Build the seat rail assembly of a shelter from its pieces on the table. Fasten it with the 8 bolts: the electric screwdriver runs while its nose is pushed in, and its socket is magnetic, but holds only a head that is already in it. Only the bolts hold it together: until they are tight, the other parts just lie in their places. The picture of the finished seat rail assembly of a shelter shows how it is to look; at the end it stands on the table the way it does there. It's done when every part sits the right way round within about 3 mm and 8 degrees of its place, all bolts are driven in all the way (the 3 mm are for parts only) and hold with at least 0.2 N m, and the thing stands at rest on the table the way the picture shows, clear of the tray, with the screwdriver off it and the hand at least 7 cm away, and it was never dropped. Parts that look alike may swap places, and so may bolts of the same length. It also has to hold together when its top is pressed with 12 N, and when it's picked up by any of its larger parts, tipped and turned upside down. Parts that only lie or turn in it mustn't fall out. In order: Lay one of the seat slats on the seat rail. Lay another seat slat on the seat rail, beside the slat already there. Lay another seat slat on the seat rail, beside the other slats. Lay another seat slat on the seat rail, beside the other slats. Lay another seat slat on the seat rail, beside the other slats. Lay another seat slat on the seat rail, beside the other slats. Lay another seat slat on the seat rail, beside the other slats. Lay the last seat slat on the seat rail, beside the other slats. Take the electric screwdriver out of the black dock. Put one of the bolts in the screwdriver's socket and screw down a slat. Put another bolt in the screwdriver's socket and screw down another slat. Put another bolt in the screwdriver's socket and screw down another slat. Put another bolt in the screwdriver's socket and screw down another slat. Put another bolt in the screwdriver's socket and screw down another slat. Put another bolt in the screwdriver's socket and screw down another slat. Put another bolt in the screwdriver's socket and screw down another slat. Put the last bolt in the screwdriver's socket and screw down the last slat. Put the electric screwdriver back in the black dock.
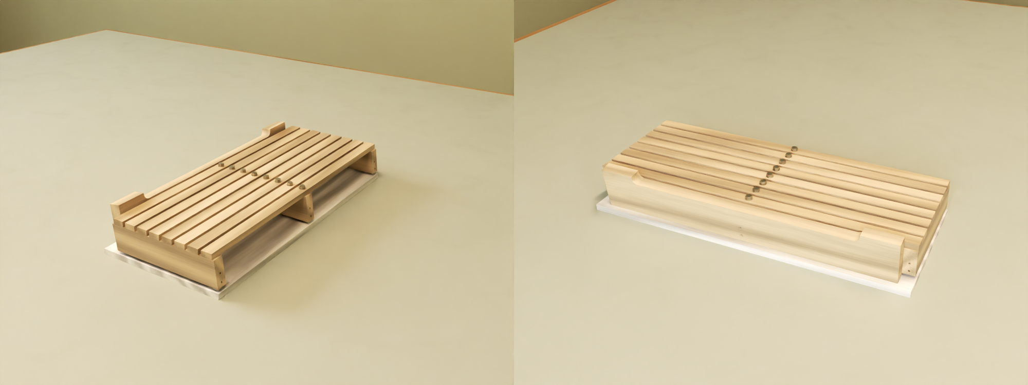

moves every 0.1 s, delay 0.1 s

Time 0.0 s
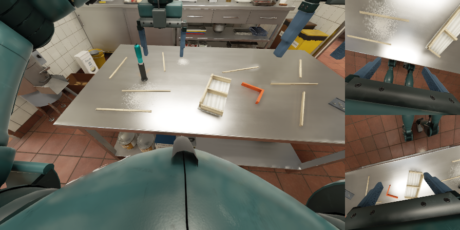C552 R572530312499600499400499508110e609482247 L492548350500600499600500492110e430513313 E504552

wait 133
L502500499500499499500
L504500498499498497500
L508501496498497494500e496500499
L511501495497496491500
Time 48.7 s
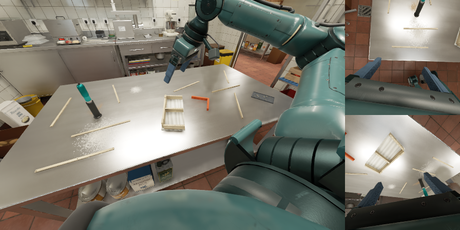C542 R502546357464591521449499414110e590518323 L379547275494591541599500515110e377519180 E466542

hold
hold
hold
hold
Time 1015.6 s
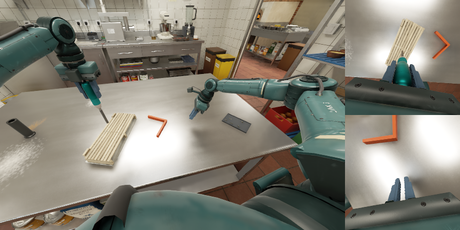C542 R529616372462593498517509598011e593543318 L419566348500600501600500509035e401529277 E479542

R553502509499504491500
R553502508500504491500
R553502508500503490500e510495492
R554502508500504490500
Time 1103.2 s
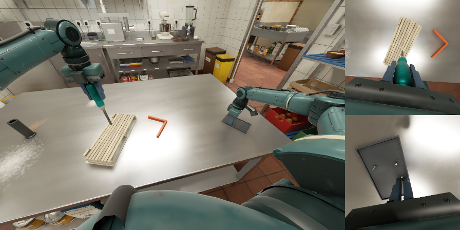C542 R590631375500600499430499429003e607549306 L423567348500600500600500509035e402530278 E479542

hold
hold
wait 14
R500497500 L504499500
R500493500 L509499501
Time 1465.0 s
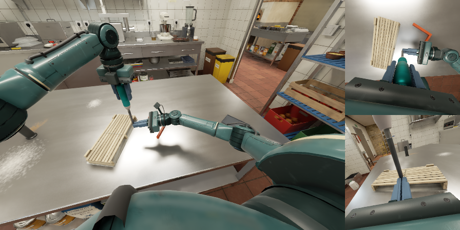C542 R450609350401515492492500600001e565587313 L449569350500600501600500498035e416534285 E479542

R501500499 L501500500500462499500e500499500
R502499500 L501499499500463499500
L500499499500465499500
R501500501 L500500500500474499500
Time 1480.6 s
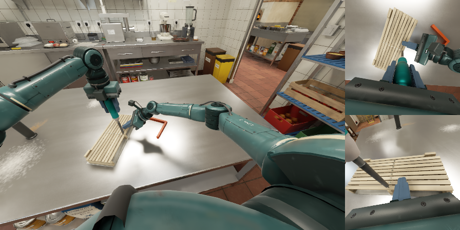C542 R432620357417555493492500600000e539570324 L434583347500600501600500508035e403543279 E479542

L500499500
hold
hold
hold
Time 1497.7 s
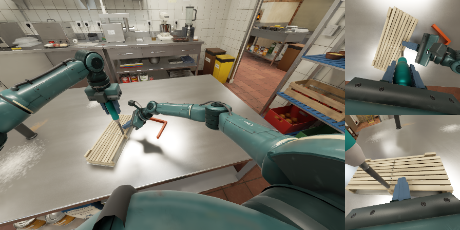C542 R432620357417555493492499600000e539570324 L433585347500600501600500508035e403544279 E479542

R500502500 L500505500
L500505500
L500505500
L500505500
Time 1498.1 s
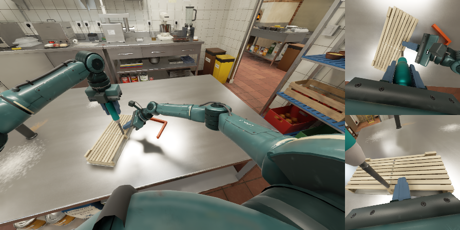C542 R432621357417555493492499600000e539570324 L434586347500600501600500508035e403545279 E479542

R499502500
hold
R500502501
L499505500
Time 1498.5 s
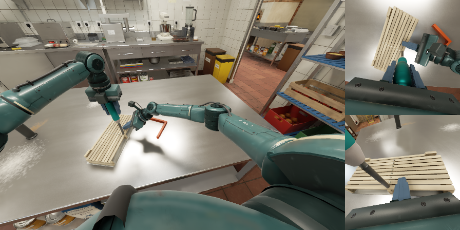C542 R432621357417555493492499600000e539570324 L434586347500600501600500508035e403545279 E479542

hold
hold
L500505501
hold
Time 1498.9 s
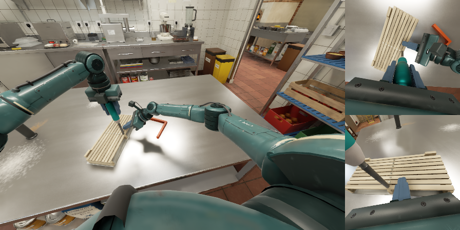C542 R432621357417555493492499600000e539570324 L433586347500600501600500508035e402545279 E479542

hold
hold
hold
hold
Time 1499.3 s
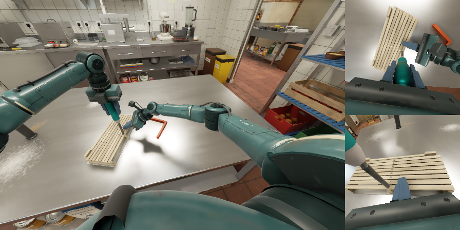C542 R432621357417555493492499600000e539570324 L433586347500600501600500508035e403545279 E479542

hold
hold
hold
hold
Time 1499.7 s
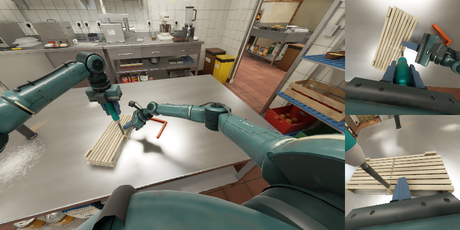C542 R432621357417555493492499600000e539570324 L433587347500600501600500508035e403545279 E479542

L500505500
hold
hold
hold
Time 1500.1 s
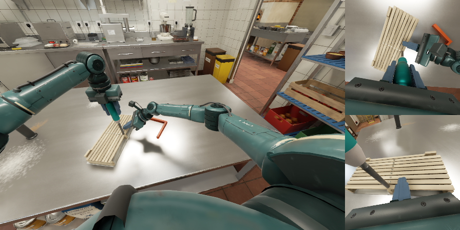C542 R432621357417555493492499600000e539570324 L433587347500600501600500508035e403545279 E479542

hold
hold
hold
L500505500
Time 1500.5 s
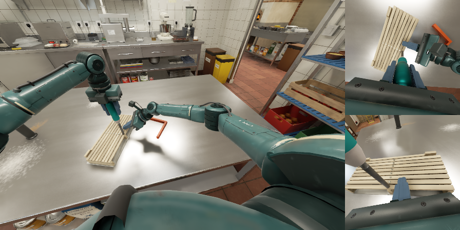C542 R432621357417555493492499600000e539570324 L433587347500600501600500508035e403545279 E479542

hold
hold
hold
hold
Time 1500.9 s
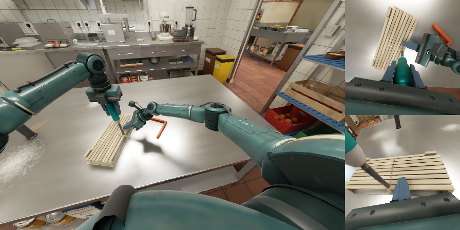C542 R432621357417555493492499600000e539570324 L434587347500600501600500508035e403545279 E479542

hold
L500505500
hold
hold
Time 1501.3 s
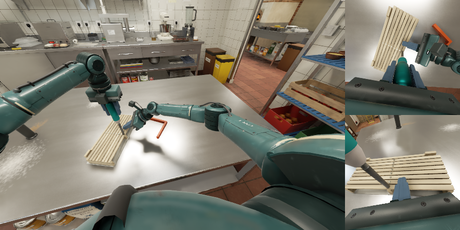C542 R432621357417555493492499600000e539570324 L434587347500600501600500508035e403545279 E479542

hold
hold
hold
hold
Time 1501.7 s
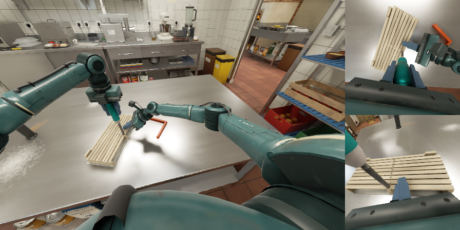C542 R432621357417555493492499600000e539570324 L434587347500600501600500508035e403545279 E479542

L500505500
hold
hold
hold
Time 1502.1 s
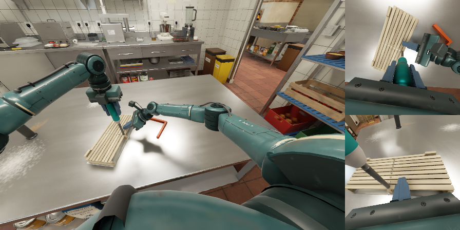C542 R432621357417555493492499600000e539570324 L434587347500600501600500508035e403545279 E479542

hold
L500504500
L500502500
L500500500
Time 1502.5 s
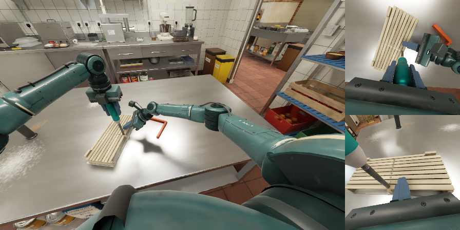C542 R432621357417555493492499600000e539570324 L434587347500600501600500508035e403545279 E479542

L500499500
L500499501
hold
hold
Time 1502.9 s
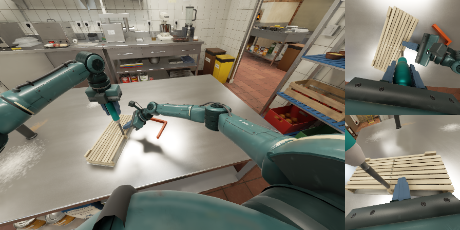C542 R432621357417555493492500600000e539570324 L433586347500600501600500508035e403545279 E479542

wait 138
L500499500
L500498500
L500496500
L500492500
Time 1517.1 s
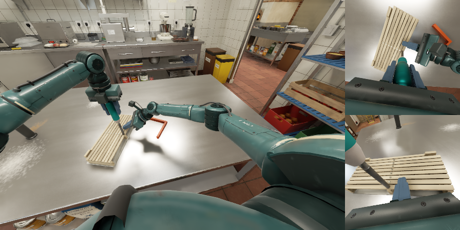C542 R432621357417555493492500600000e539570324 L434586347500600501600500508035e403545279 E479542

L500485500
L500479500
L500475500
L500471500
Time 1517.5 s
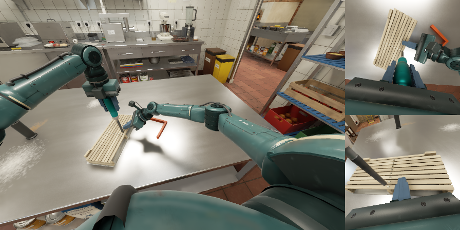C542 R432621357417555493492500600000e539570324 L434580347500600501600500508035e403542279 E479542

R501500500 L500473500
R503497500 L500479500e503483501
R508491500501500500500 L500488500
R514485500502499500540 L500494500500499500500
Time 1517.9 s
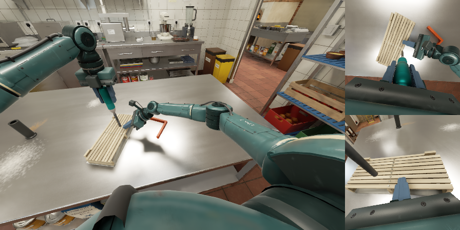C542 R433620357417556493492500600000e540569324 L434569347500600501600500508035e405535280 E479542

R522479501506497499500
R529478499512493497500e531475507
R536475499519489495500
R540475498525486494500
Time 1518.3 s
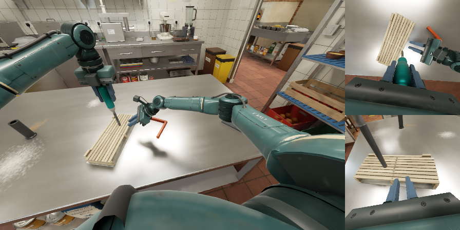C542 R443612356419559495485487598022e551564327 L434569347500600501600500509035e405535280 E479542

R543479498528483492500
R544479499529481491500
R545478499529480490500
R545476498528479490500
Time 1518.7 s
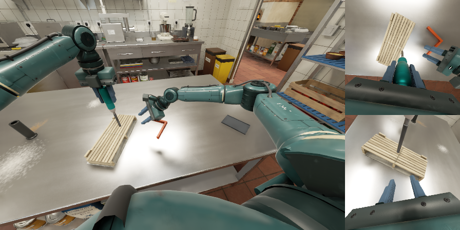C542 R461603356427568503459453578040e568552328 L434570347500600501600500509035e404535280 E479542

R545476497527479489500e535474490
R546476497526478488500
R546476497525477487500
R546478498524476486500
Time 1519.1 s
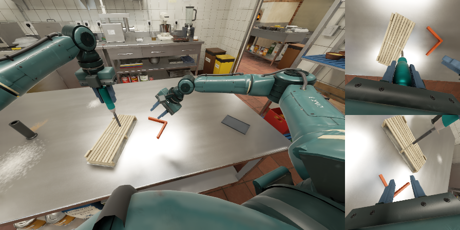C542 R481593355437577510432438539040e583541324 L434570347500600501600500509035e404535280 E479542

R546478499524476486500
R546478500523475485500
R546477499521475484500
R545475498520474484500
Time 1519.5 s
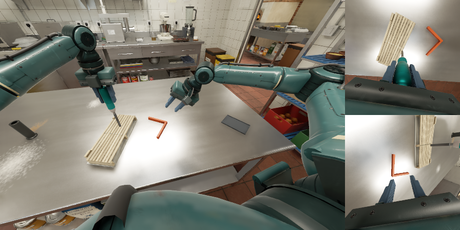C542 R500583354449584518414449491040e596536316 L434570347500600501600500509035e404535280 E479542

R545475498519474484500
R544477498518474483500e520492480
R542479499516475483500
R538480500514477484500
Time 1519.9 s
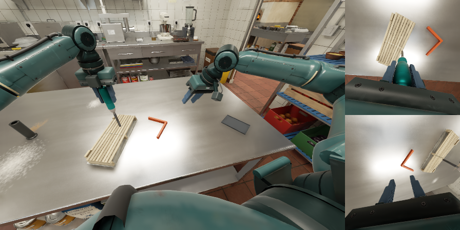C542 R519573353461589525417478449040e606533307 L434570347500600501600500509035e404535280 E479542

R531483500510482487500
R521488500506488491500
R511494500503493495500
R505497500
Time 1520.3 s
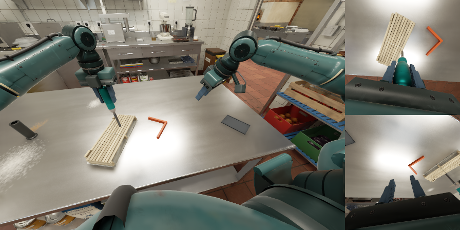C542 R530567353469591529430498429040e611533301 L434570347500600501600500509035e404535280 E479542

hold
R500500500
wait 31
B500501499
B500505496
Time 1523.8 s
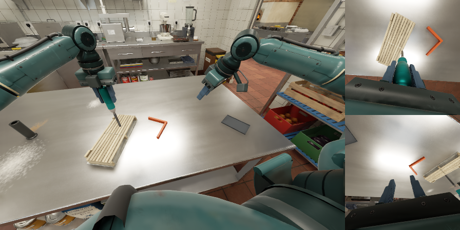C542 R531567353470591528430499428040e611533301 L434570347500600501600500509035e404535280 E479542

B500511490
B500517484
B500523478
B501528474
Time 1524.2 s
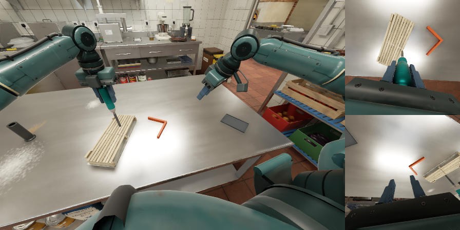C542 R531567353470591528430499428040e611533301 L434570347500600501600500509035e404535280 E479542

B501532470
L499499500 B501534468
B501535467
B501535467
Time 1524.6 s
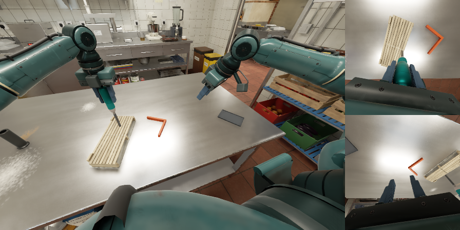C542 R531567353470591528430499428040e612533301 L434570347500600501600500509035e405535280 E479542

B501534467
B501532469
B501529473
B501524478
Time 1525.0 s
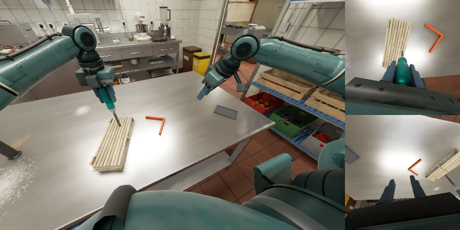C542 R531567353470591529430499428040e612533301 L434570347500600501600500509035e405535280 E479542

B500518483
B500512488
B500506494
B500504496
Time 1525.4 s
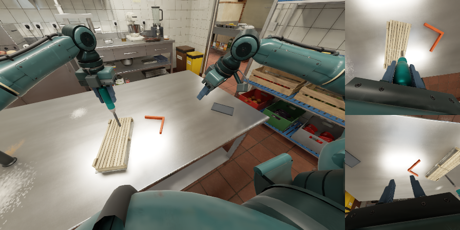C542 R531567353470591529430499428040e612533301 L434570347500600501600500509035e405535280 E479542

B498507493
B496513486
B494520480
B493526474
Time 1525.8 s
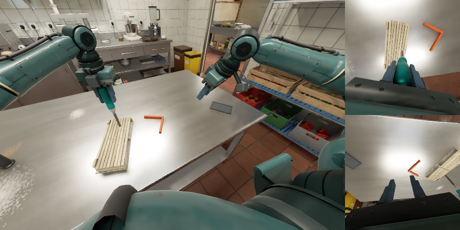C542 R531567353470591528430499428040e611533300 L434570347500600500600500509035e404535279 E479542

B493531470
B492534466
B491535464
B491536464
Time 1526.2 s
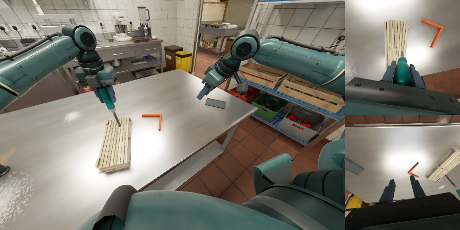C542 R531567353470591528430499428040e611533301 L434570347500600501600500509035e404535280 E479542

B492535465
B492533467
B493529470
B494524475
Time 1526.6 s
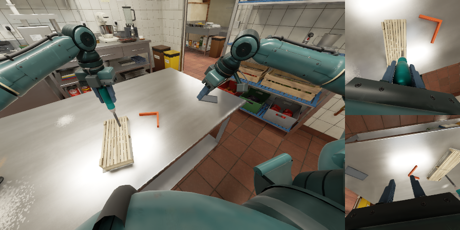C542 R531567353470591529430499428040e612533301 L434570347500600501600500509035e405535280 E479542

B495519481
B497513487
B498506493
B498503496
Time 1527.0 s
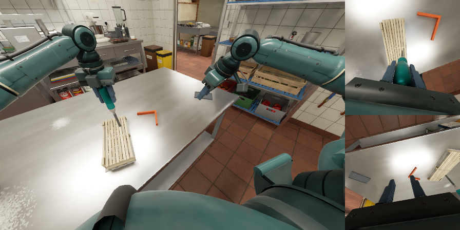C542 R531567353470591529430499428040e612533301 L434570347500600501600500509035e405535280 E479542

B496507492
B492515485
B488522477
B485527471
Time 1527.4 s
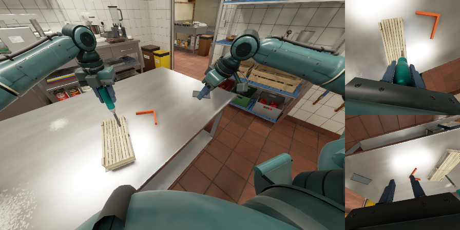C542 R531567353470591528430499428040e611533300 L434570347500600500600500509035e404534279 E479542

B482531466
B481534463
B481536462
B481536462
